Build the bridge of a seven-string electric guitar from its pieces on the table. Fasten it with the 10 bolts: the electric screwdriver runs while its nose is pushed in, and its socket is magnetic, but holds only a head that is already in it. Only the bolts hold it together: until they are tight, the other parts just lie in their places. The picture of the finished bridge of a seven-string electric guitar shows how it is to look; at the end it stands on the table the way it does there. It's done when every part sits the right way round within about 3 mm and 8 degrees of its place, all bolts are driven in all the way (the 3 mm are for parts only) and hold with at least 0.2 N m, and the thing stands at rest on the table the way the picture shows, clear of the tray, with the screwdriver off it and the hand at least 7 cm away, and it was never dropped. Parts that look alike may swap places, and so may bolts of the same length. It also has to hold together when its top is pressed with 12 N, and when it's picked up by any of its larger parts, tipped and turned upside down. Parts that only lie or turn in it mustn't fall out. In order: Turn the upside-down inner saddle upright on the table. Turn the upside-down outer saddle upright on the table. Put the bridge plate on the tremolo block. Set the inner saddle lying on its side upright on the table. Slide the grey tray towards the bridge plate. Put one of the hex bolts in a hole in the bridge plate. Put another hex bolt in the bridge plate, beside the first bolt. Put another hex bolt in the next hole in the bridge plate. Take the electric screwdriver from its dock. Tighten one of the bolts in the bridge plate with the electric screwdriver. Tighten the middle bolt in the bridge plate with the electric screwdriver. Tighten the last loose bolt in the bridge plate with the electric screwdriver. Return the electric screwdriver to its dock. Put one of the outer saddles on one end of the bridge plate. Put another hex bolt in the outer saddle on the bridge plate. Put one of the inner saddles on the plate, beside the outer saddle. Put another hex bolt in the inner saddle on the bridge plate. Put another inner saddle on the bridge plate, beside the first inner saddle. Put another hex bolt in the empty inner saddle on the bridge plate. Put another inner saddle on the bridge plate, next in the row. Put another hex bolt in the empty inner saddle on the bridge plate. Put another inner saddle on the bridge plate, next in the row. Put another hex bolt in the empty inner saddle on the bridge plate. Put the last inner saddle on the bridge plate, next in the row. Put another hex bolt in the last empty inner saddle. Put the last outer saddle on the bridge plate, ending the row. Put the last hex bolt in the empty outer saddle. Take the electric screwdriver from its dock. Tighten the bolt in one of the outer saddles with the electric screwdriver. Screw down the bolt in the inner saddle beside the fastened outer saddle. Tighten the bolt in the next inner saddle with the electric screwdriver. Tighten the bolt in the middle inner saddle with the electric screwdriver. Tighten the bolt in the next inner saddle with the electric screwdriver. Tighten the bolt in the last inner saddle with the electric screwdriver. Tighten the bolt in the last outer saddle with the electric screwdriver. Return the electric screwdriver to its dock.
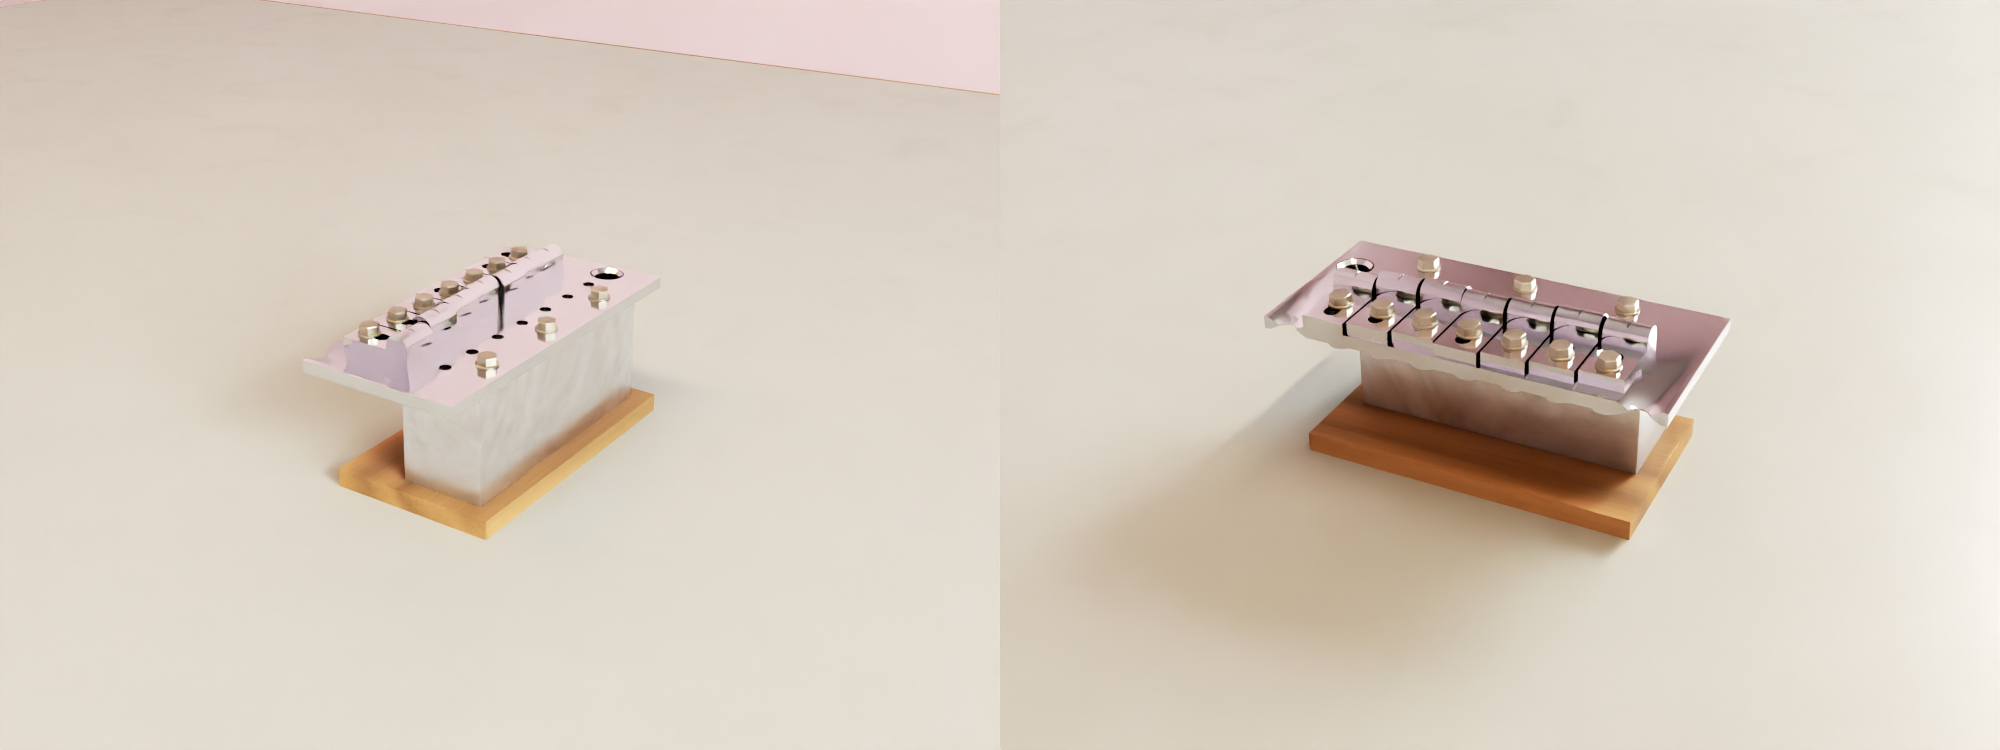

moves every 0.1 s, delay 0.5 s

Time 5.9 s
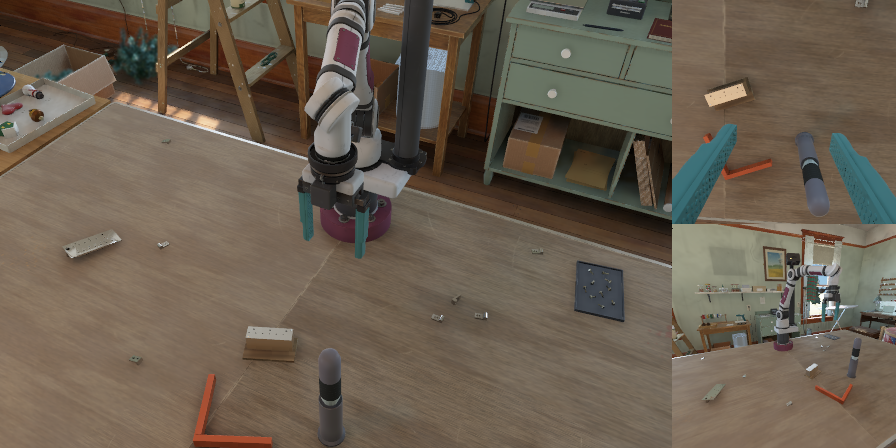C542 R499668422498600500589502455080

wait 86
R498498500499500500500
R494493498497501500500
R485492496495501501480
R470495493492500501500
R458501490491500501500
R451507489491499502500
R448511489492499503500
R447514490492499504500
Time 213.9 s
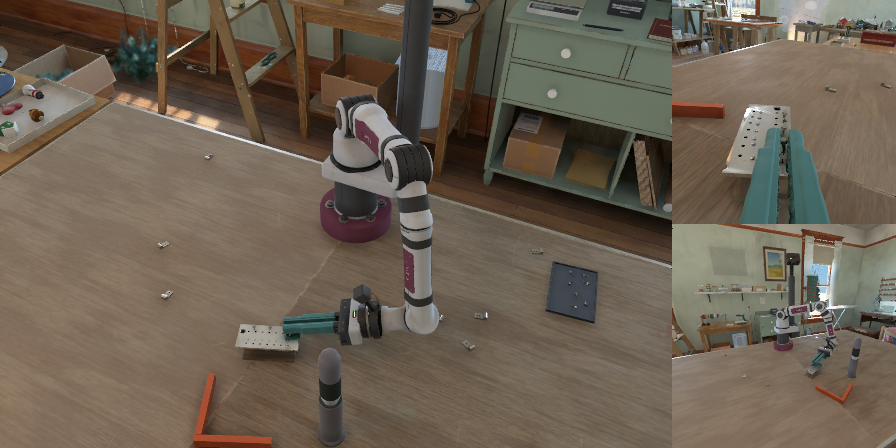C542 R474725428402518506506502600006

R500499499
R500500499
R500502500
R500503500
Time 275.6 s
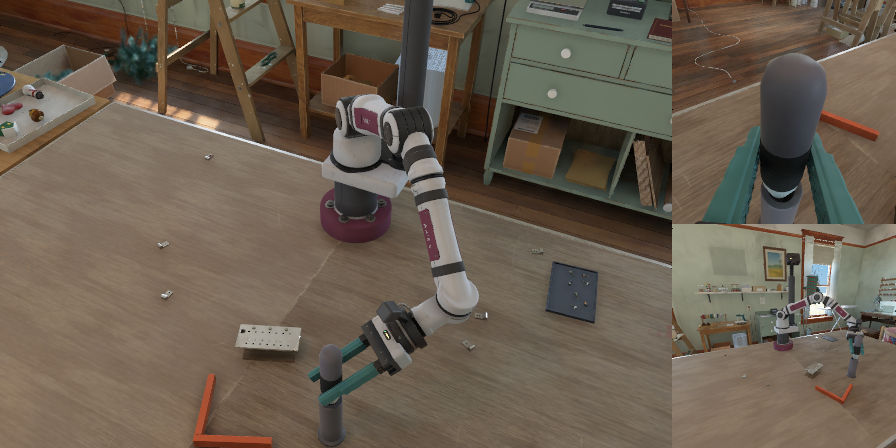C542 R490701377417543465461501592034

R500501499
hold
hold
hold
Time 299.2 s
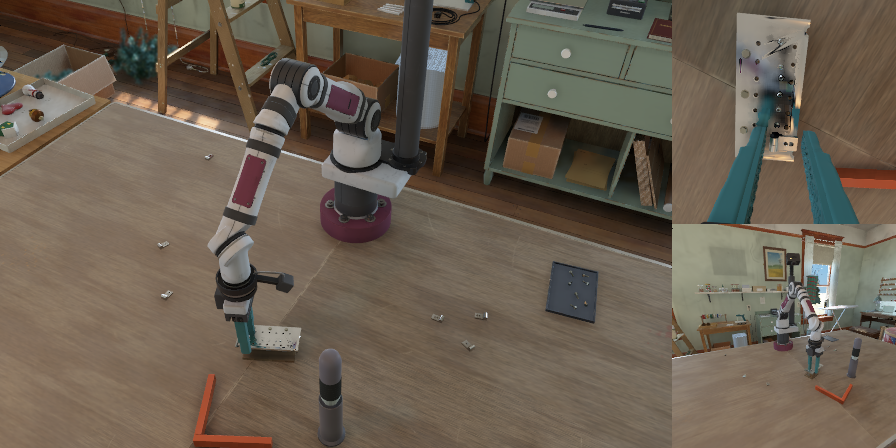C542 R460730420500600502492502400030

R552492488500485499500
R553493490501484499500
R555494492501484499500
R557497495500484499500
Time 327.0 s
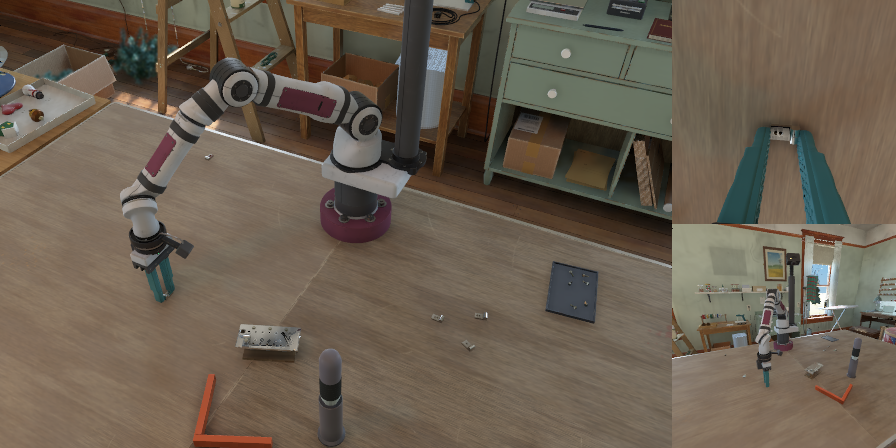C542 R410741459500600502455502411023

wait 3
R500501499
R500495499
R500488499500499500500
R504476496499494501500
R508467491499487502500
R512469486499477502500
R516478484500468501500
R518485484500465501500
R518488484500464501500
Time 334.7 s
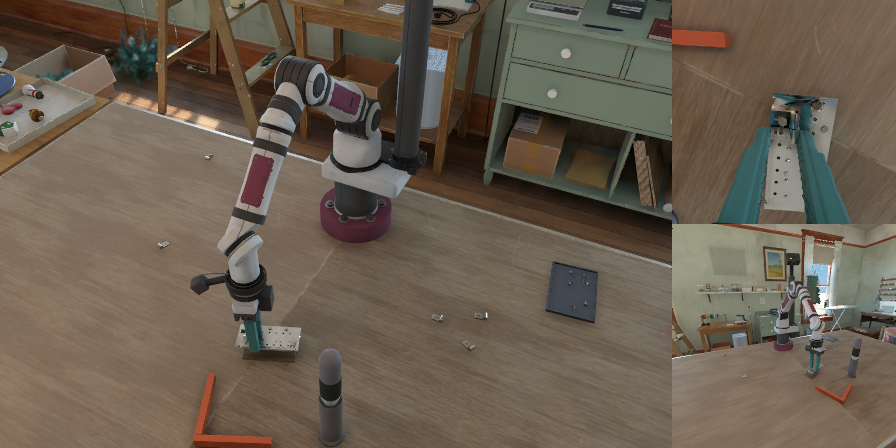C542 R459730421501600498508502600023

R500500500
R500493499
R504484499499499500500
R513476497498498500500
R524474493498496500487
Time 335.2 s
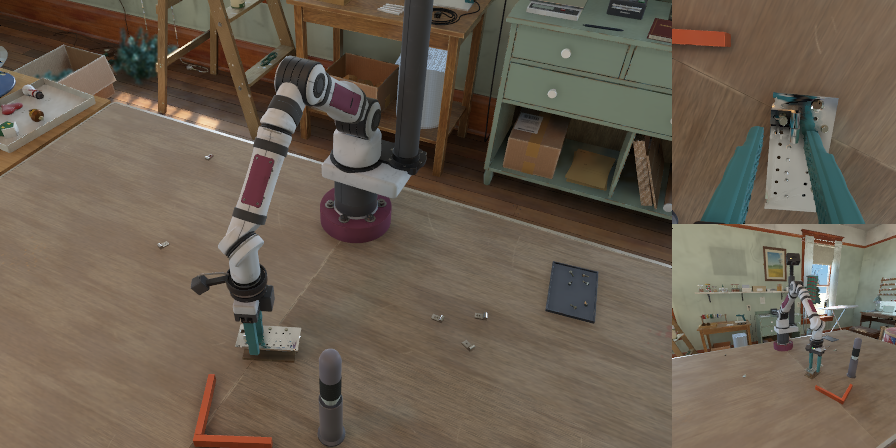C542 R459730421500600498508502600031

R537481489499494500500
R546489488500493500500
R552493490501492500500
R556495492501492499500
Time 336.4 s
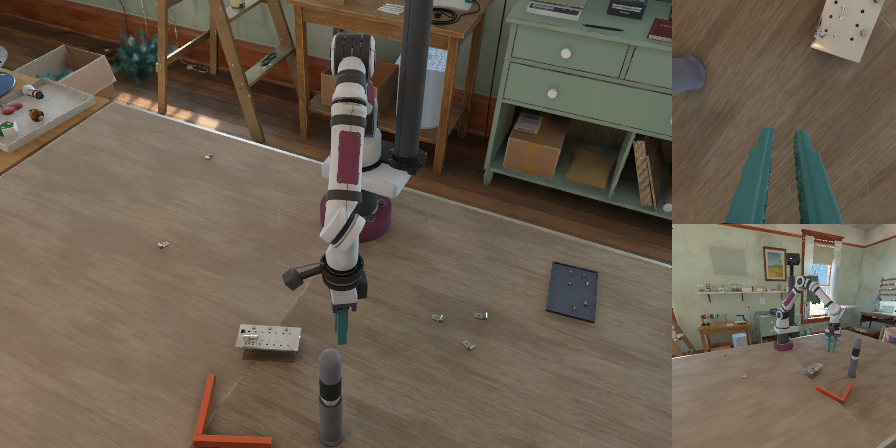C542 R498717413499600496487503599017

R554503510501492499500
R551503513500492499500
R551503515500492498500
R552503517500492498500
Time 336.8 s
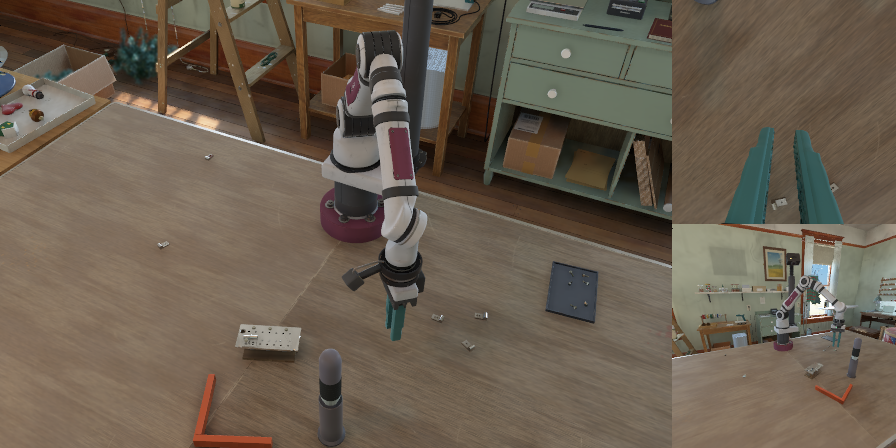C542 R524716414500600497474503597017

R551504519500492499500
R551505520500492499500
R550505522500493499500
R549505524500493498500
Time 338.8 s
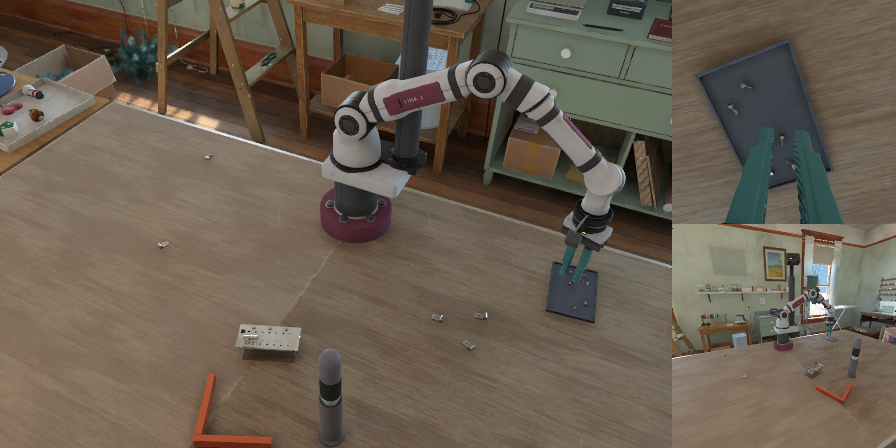C542 R619733461501600498430502572017

hold
hold
hold
hold
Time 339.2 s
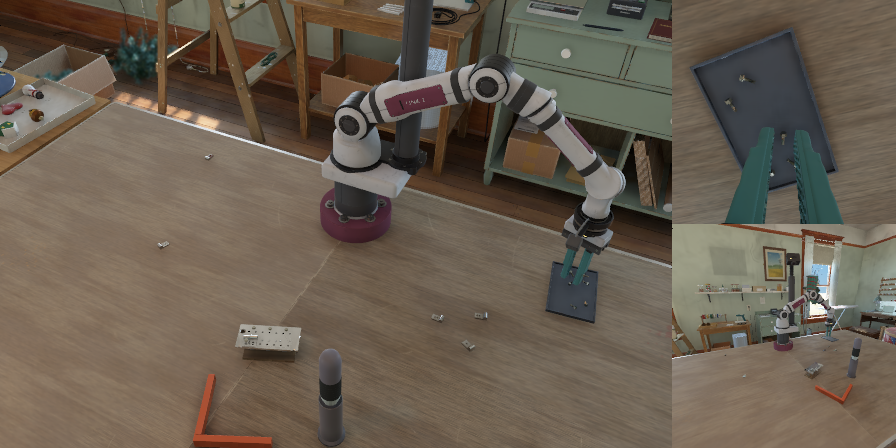C542 R620735462502600498430503572017

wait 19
R500501500500500500497
R500504501
R500507501500500501507
R500510501
R501512500
R500511500
R500507500501501499500
hold
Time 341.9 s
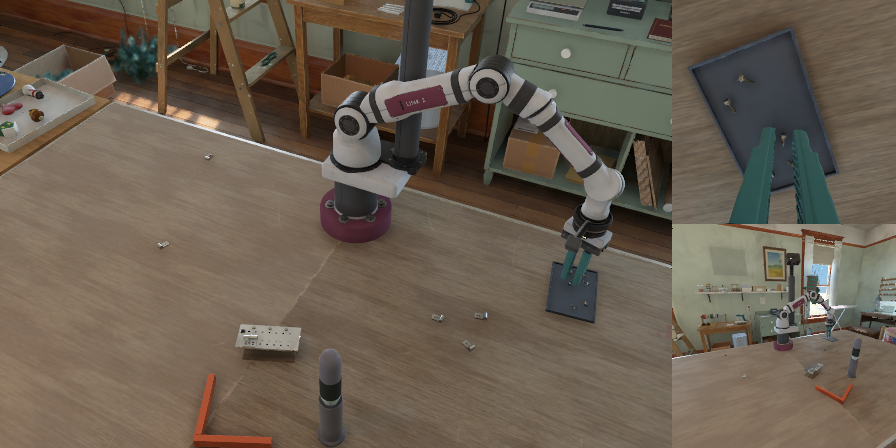C542 R620736462502600498430502572014

R500502500500500500487
hold
hold
hold
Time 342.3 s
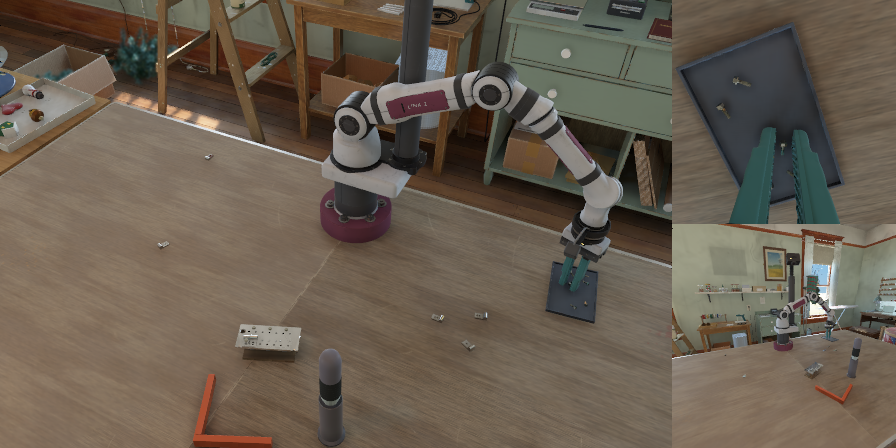C542 R620741462501600498430502572014

hold
hold
hold
hold
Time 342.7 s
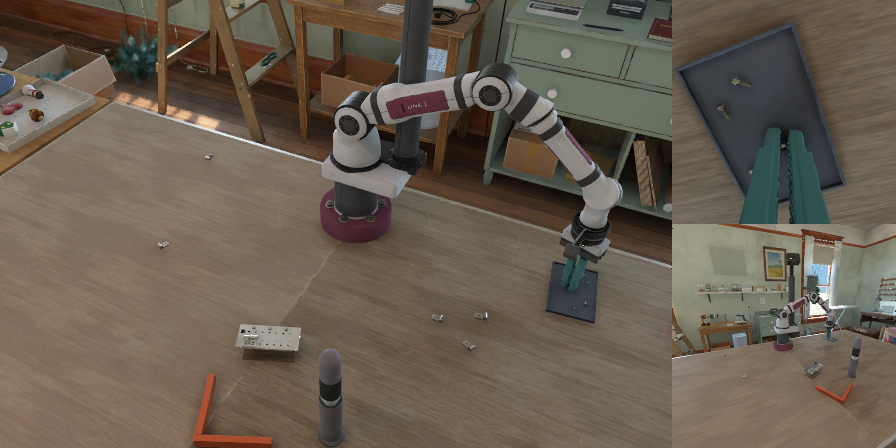C542 R620741462502600499431502572006

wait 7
R499499500
R500492501
R497483497499501500500
R489476488498502501500
R478474479497504503500
R467477472496506507500
R458481468495507510500
R453486467494507511500
R452489467494507512500
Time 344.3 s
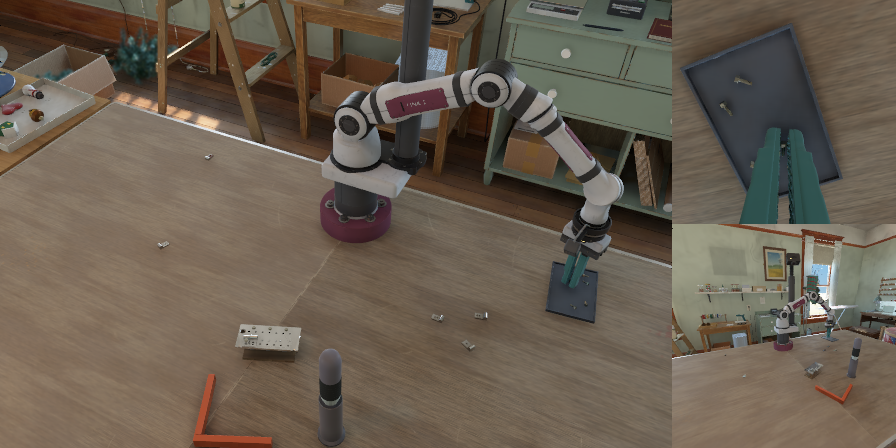C542 R620737461502600498431503572006

R453491467493508513500
R453492468493508514500
R451493470494508515500
R449494472494508515500
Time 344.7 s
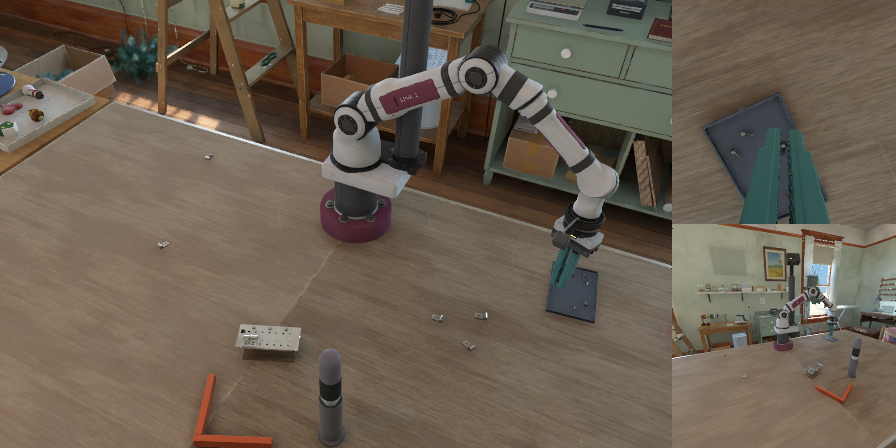C542 R609728452496600494436502577006

R448494473494508515500
R447494475494508516500
R445495478494508516500
R443496480494508516500
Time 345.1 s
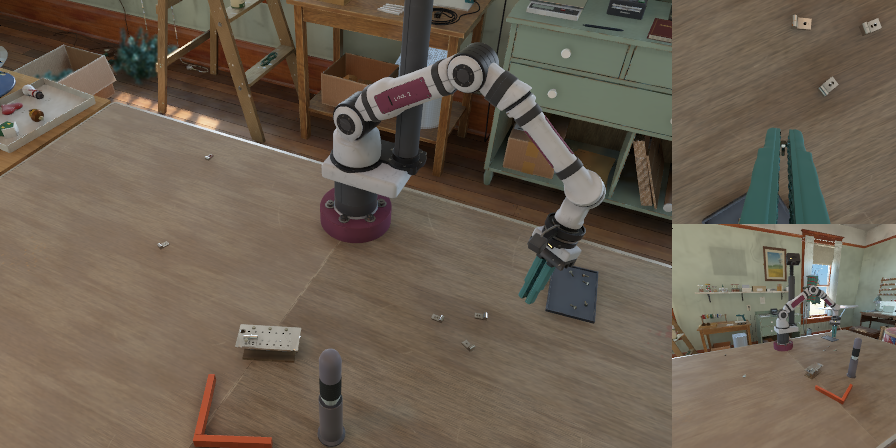C542 R586722437476596486446499584006

R441496481494508517500
R441496482494509517500
R442496483495509517500
R443496485495508517500
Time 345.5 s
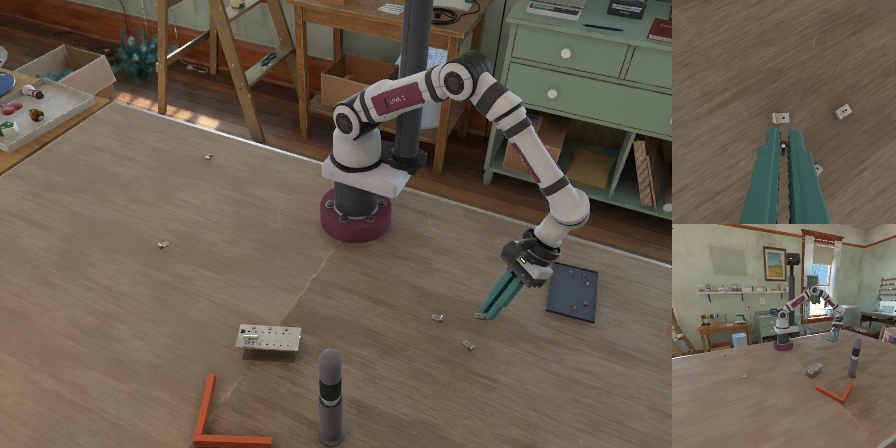C542 R564719426455588484457495590006

R443497488495508517500
R443498491496508517500
R443499493496508517500
R444500496496508517500
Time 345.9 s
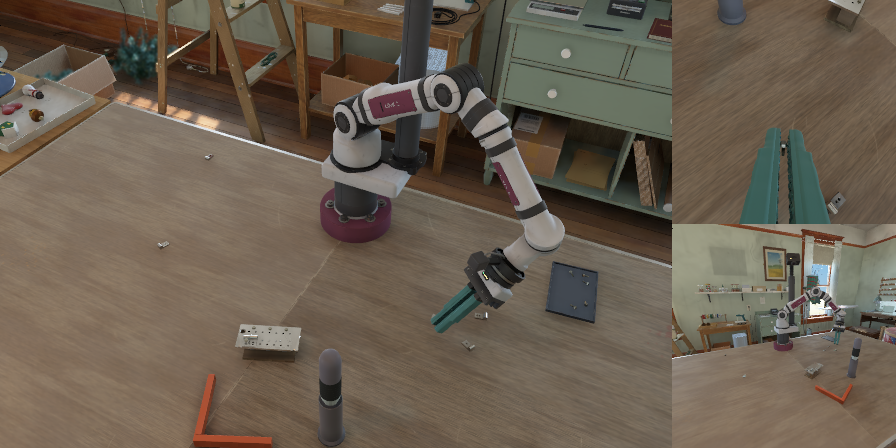C542 R540717419435574484470494595006

R445500498496507517500
R446501499496507516500
R448504500497507515500
R452506501497506513500
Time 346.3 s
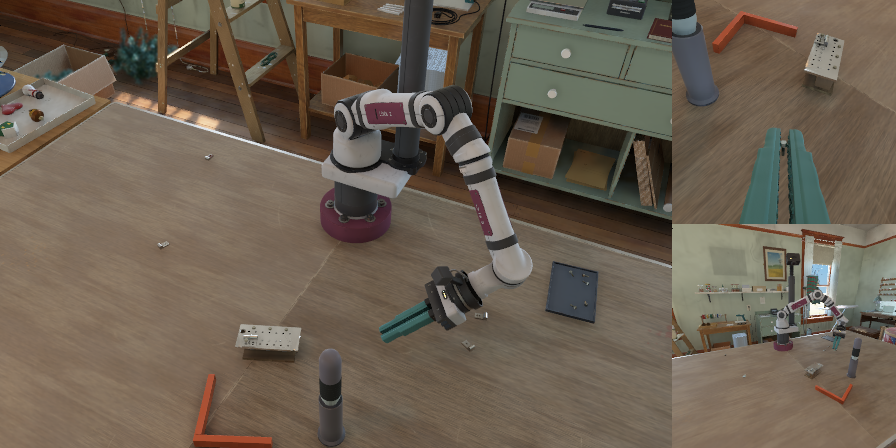C542 R518716414419558489482494598006

R459509503498505510500
R469511504499504507500
R482512503499503504500
R492510502
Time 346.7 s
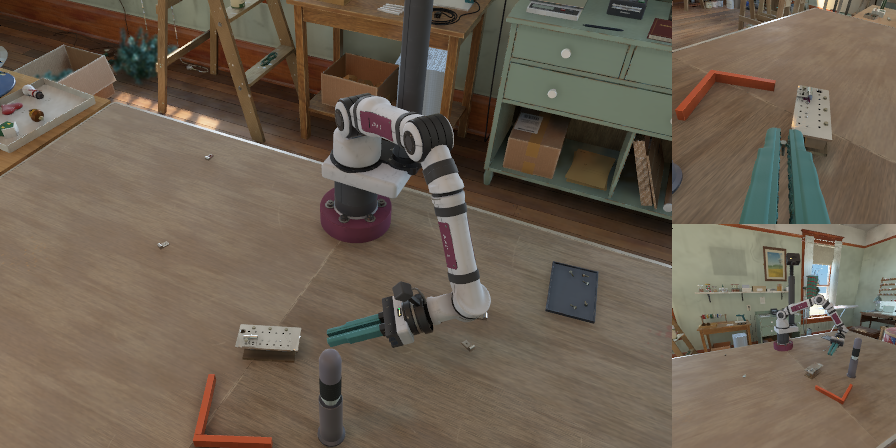C542 R492716413406535498497497600006

R497505501
hold
hold
hold
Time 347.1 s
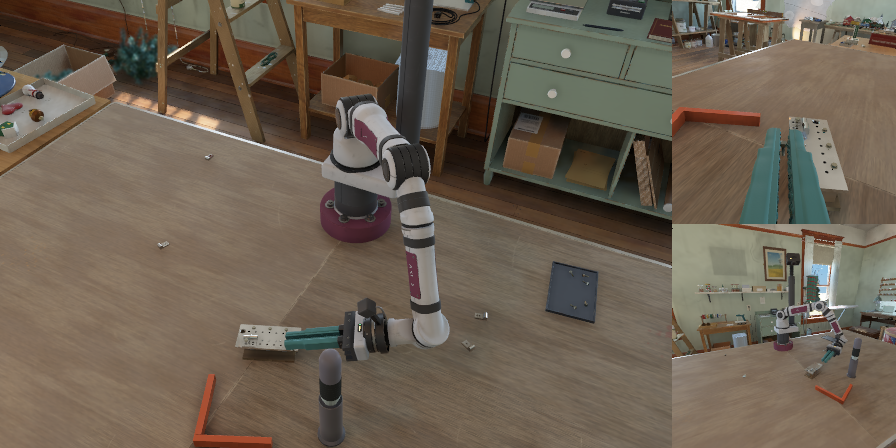C542 R475720414402520506506500600006

hold
hold
hold
hold
hold
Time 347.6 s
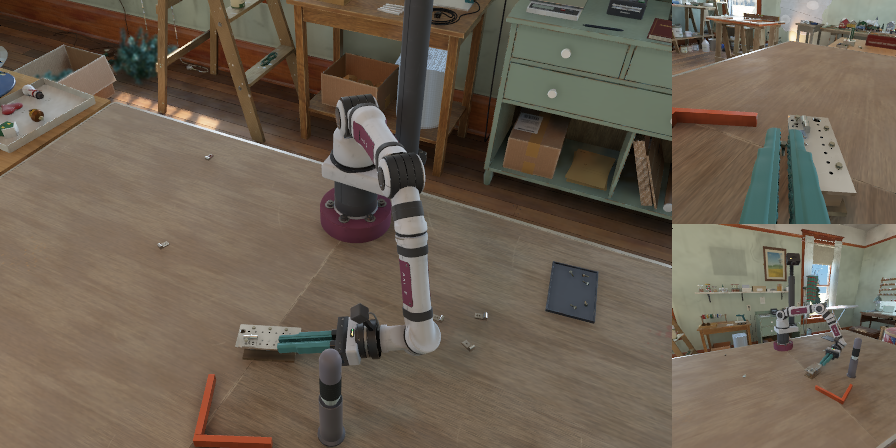C542 R473722415402519507507501600006

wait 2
R499500500
R495500502
R489499504
R482499506
R477499508
R478500508
R481501507
R486501505
R491502503
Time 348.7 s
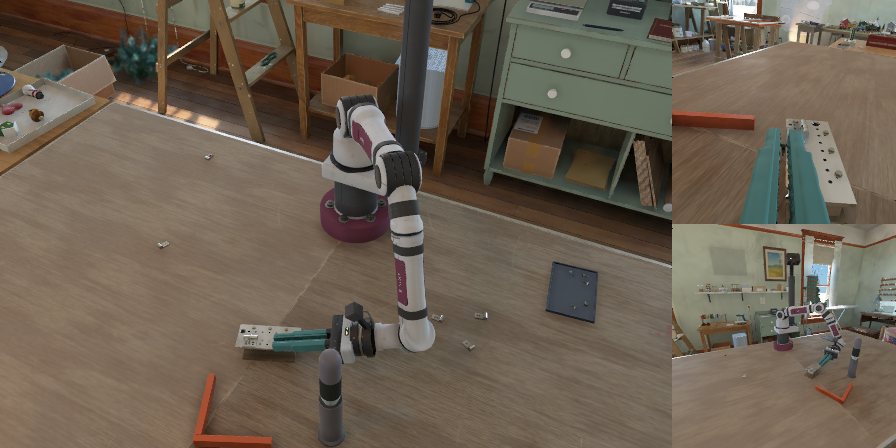C542 R470722416402519507507500600006

R496501501
hold
hold
hold
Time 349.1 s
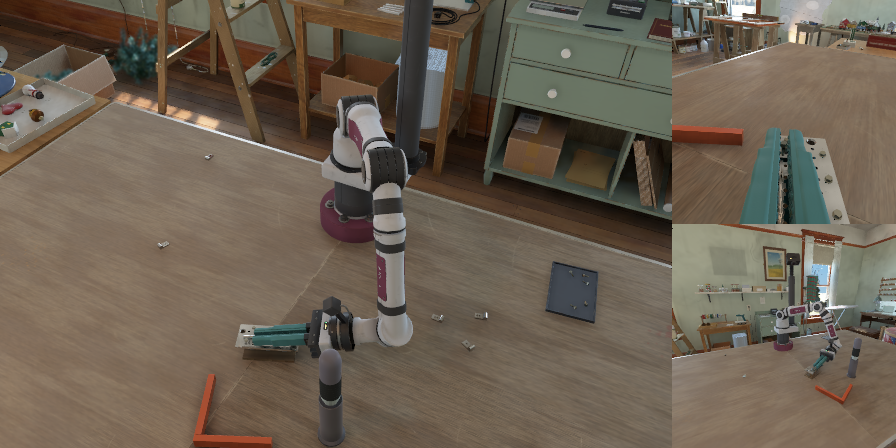C542 R460722419402519507507500600006

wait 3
R501502500
R501504500
R500504500
hold
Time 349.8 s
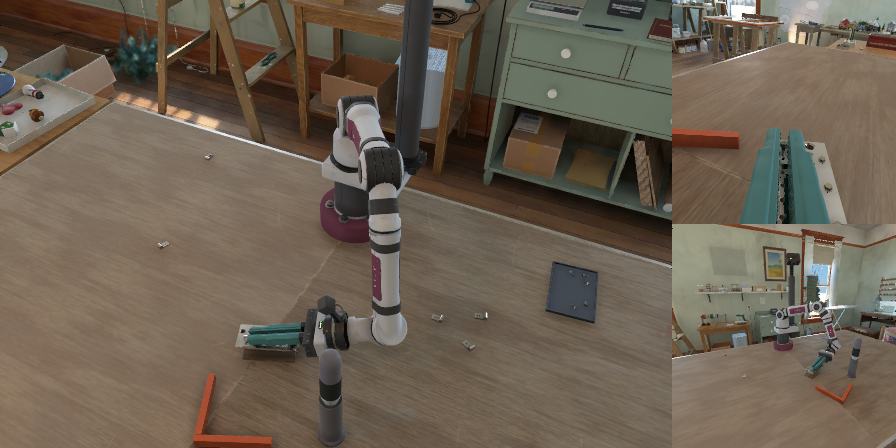C542 R459723420402519507507500600006

hold
hold
hold
hold
hold
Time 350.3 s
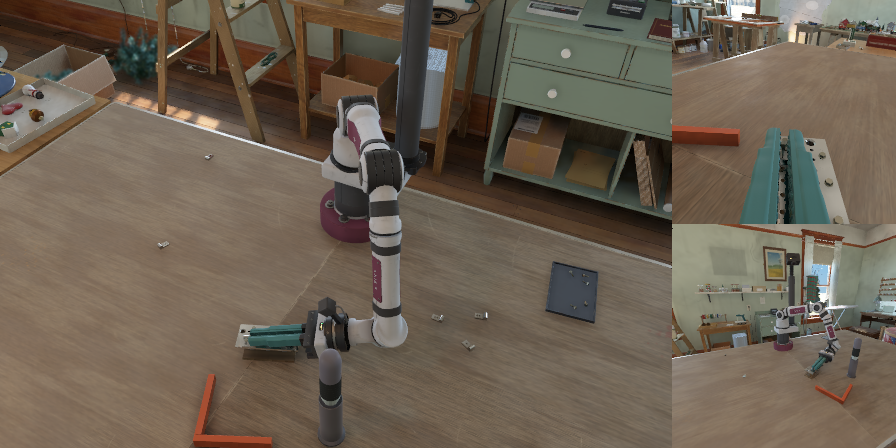C542 R459724420402519507507500600006

hold
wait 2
R500501500500500500514
R500501500500500500505
R500500500
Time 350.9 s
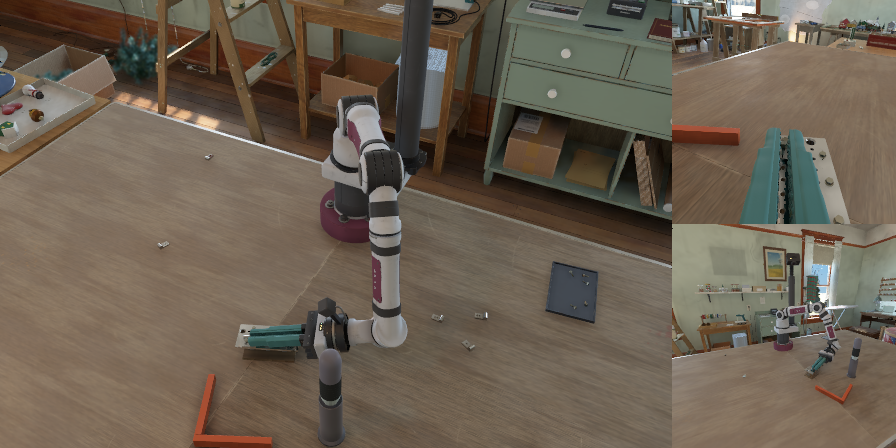C542 R459724420402519507507500600006

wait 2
R501496500
R501489499
R506480498501500498500
R513473498501499497530
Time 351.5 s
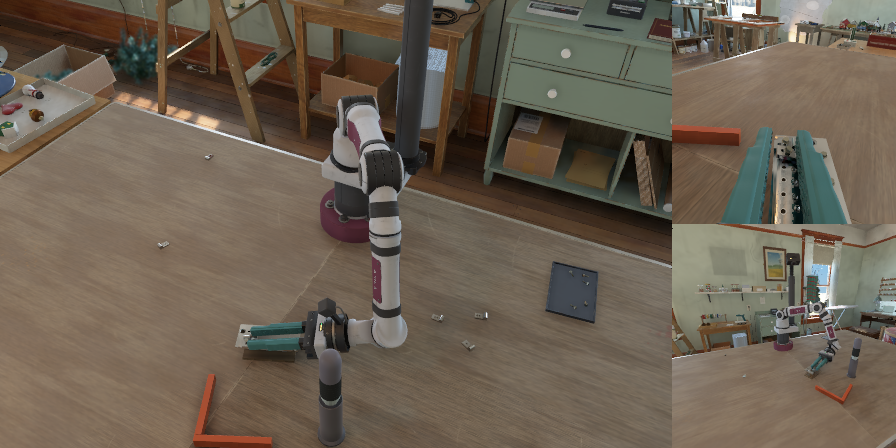C542 R459724420402519507507501600020

R526476497502498492500
R541484497504496485500
R550492497506495479500
R554497497507495476500
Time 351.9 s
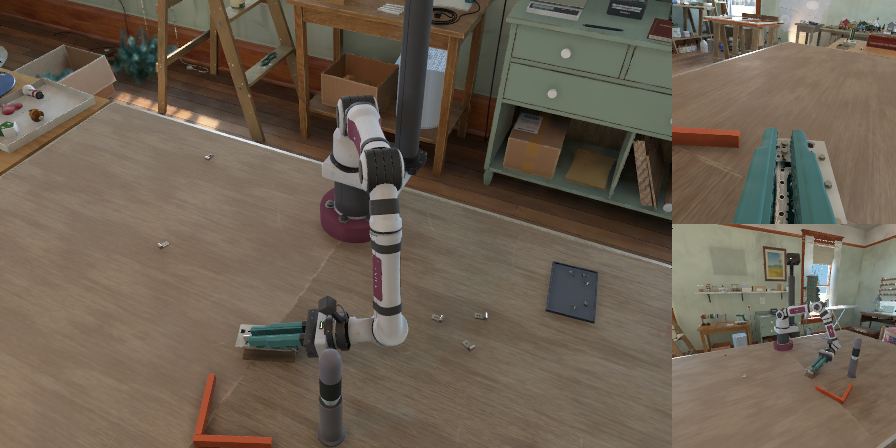C542 R459722420402519507507501600011

R556500498507494475500
R557501499506493474500
R557503499506493473500
R557505500506492473500
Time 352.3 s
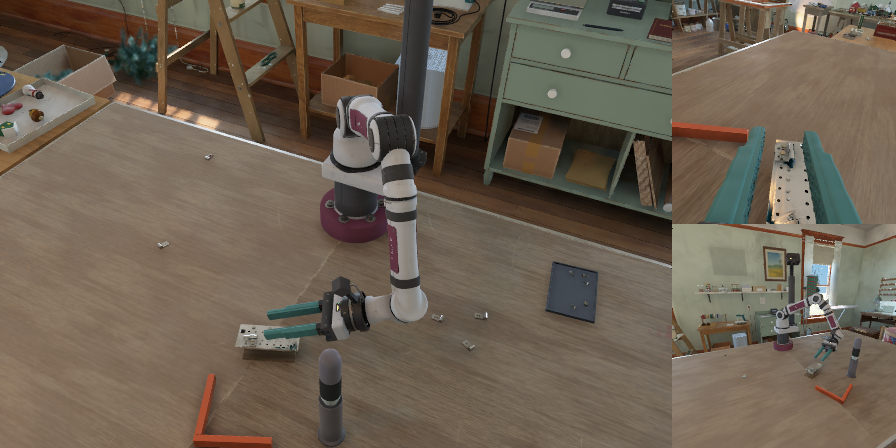C542 R470712418405532503502497600039

R558508501505491474500
R559511503504490474500
R557512505504490475500
R555512507503490476500
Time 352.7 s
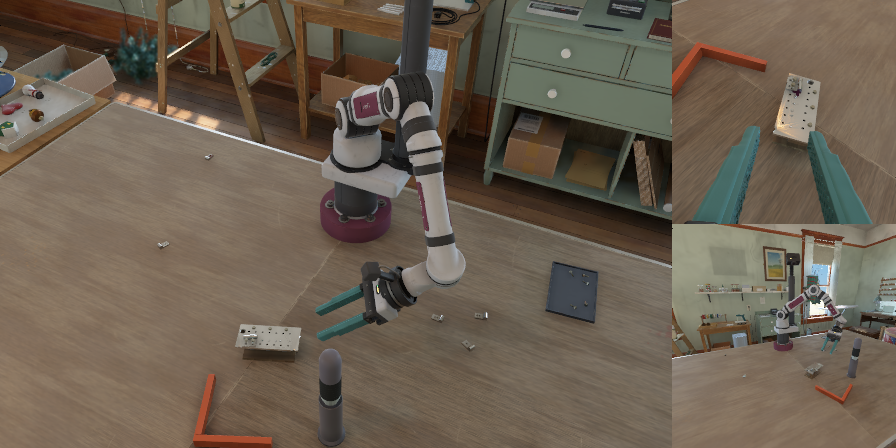C542 R493712417422563499490489599041

R555512508503490476500
R557513508503490478500
R554515508502491480500
R549517510502492483500
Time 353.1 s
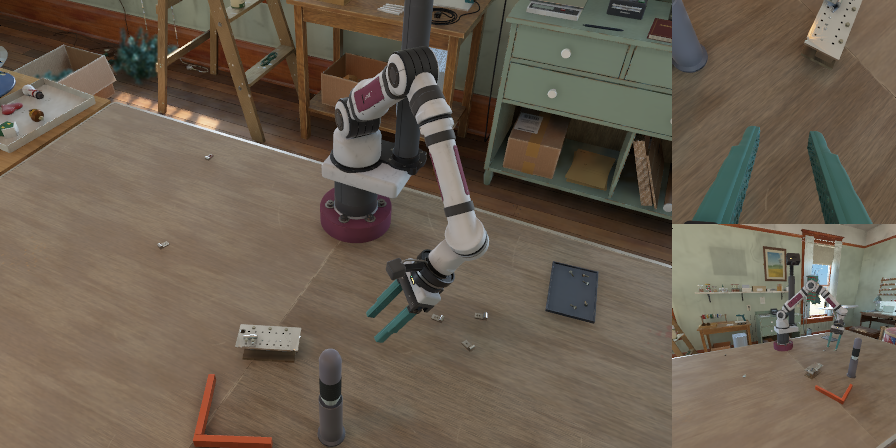C542 R517716417451587496472489595041

R539519510502493487500
R527520507503495491500
R517519504503497495500
R509515502
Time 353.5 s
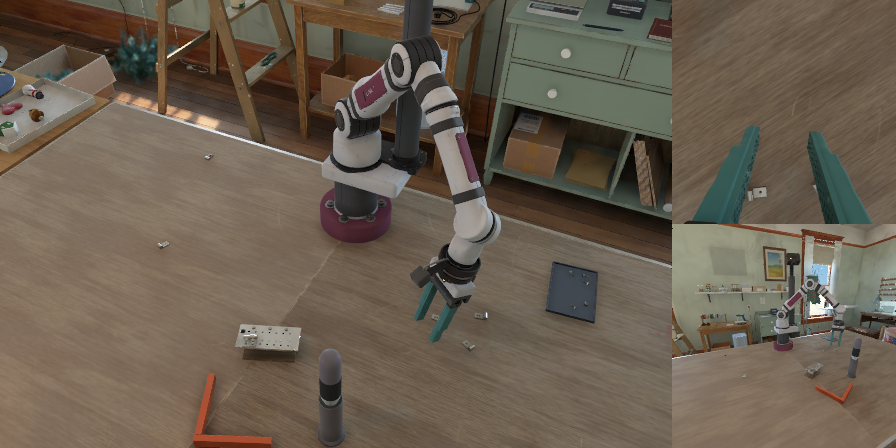C542 R541721420481598495455496589041

R504510501501499499500
hold
R500501500500500500500
hold
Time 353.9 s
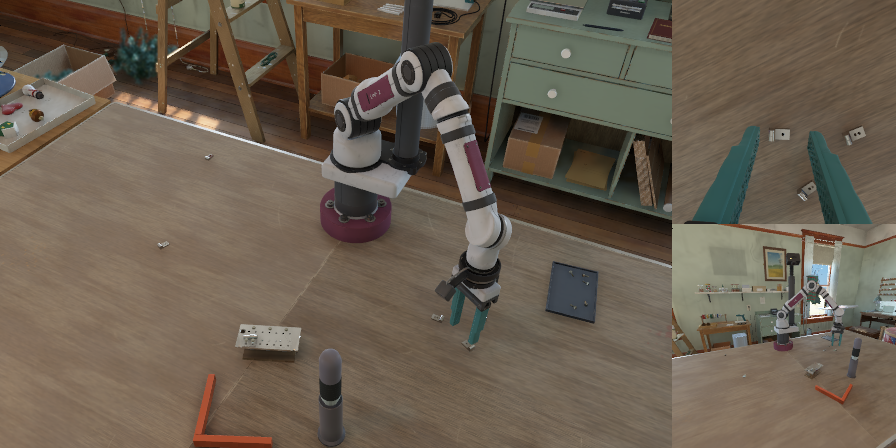C542 R557730423500600497446503584041

hold
hold
hold
hold
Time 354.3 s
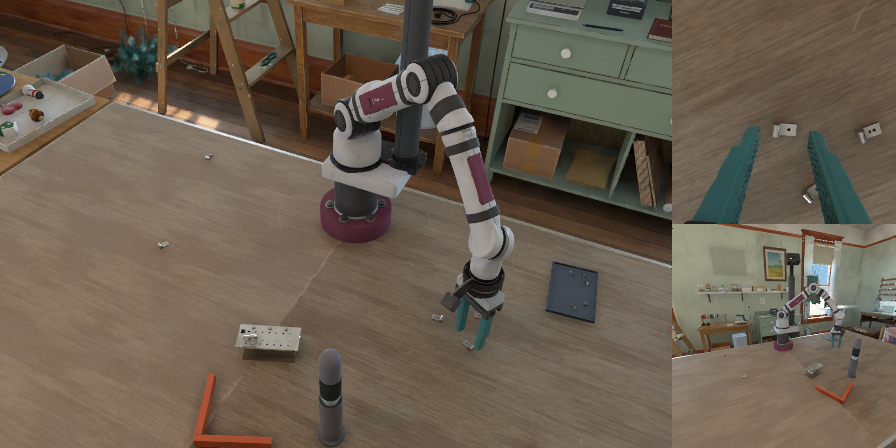C542 R560734424501600499445502583041

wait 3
R500502500
R500505500
R500509500
R500512500500499500500
R499513500
R499512500
R500509500
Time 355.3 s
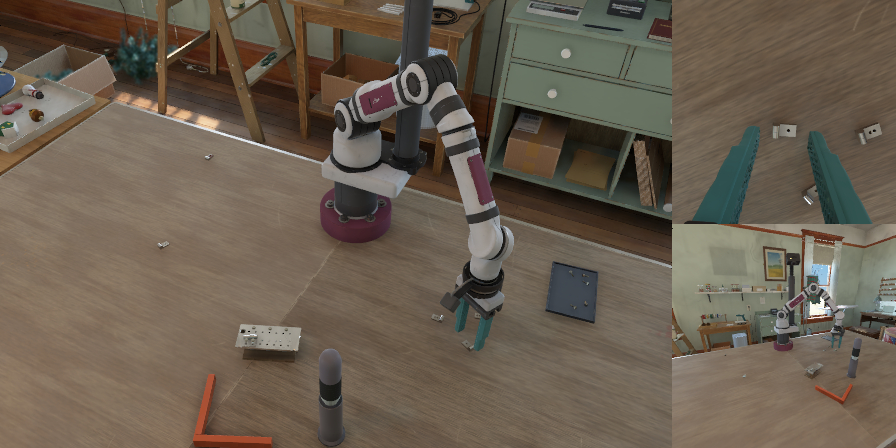C542 R560734424501600499445502583041

R500506500
hold
R500502500500500500476
hold
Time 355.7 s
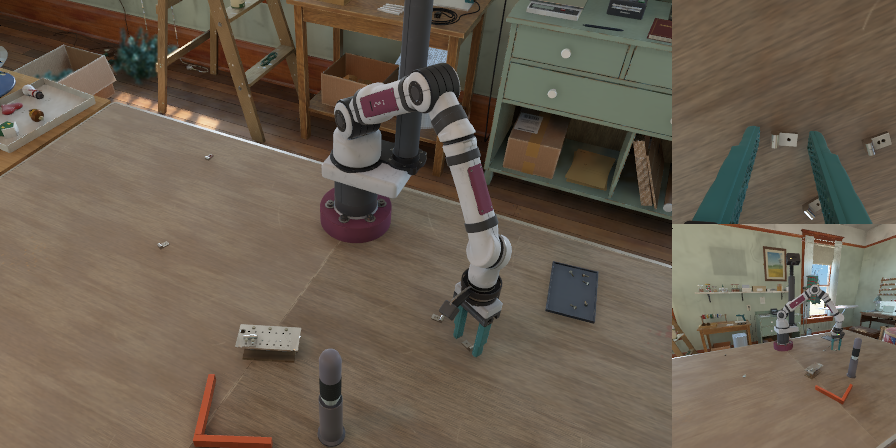C542 R560740424501600499444502583041

hold
hold
hold
hold
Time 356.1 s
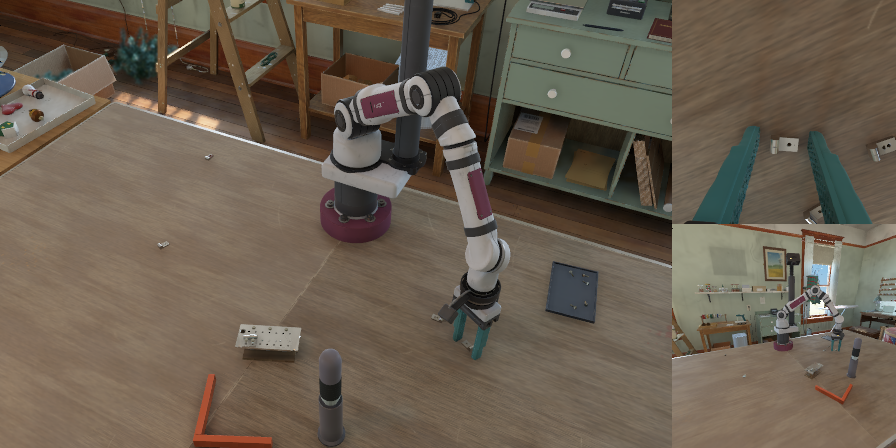C542 R560741423501600499444502583041

R500502501500500500492
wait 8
R500499501
R500493500
R498483499499503500500
R490473497498509499500
R481469494498517498500
R473474493498527499500
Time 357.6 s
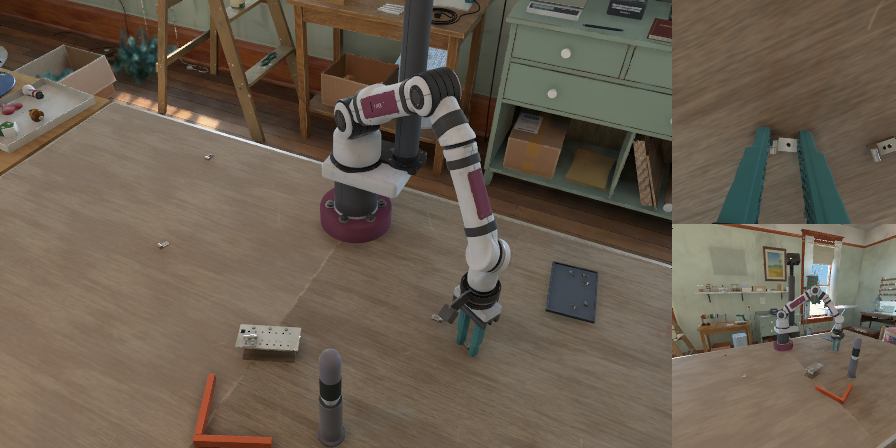C542 R560741423501600498444502583023

R469481493499534499500
R468486493500536499500
R468489493501536500500
R468492494501536500500
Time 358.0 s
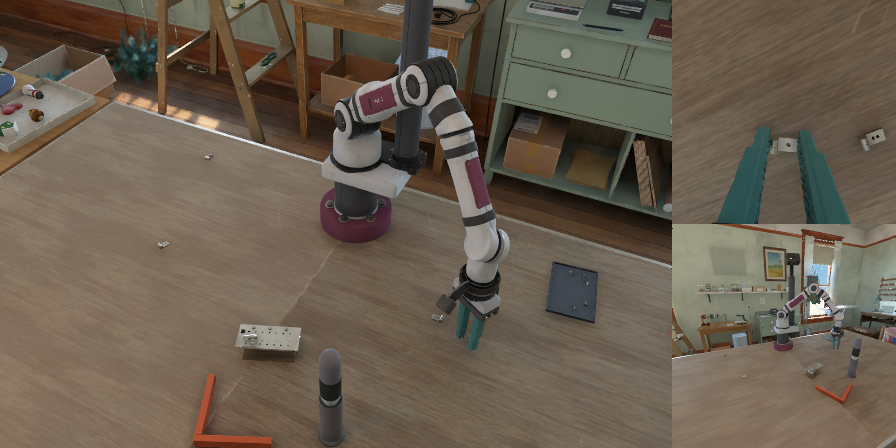C542 R558735423502600496449504586023

R469493494500537499500
R469494494500537499500
R469494495501537500500
R468495495501536500500
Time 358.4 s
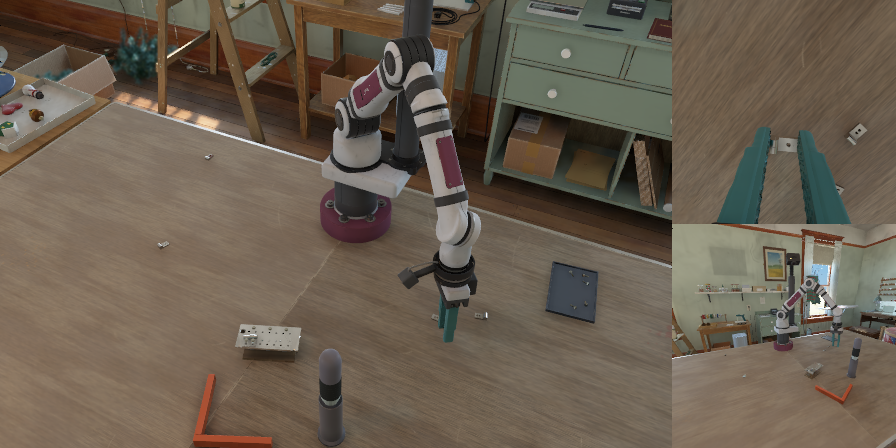C542 R545725421503600493493507599023

R468496495501536499500
R469496496501536499500
R470496497500536500500
R470497497500536500500
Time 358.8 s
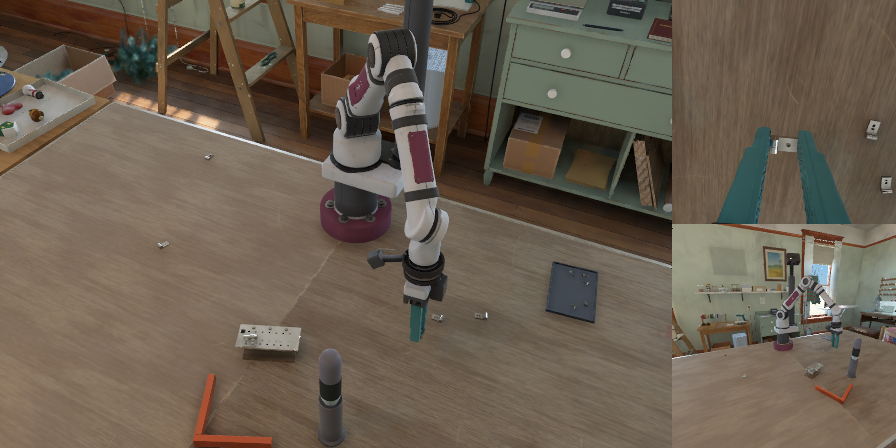C542 R532722420502600493545506589023

R470499498501536499500
R469500499501536499500
R469501500500536500500
R469500501500536500500
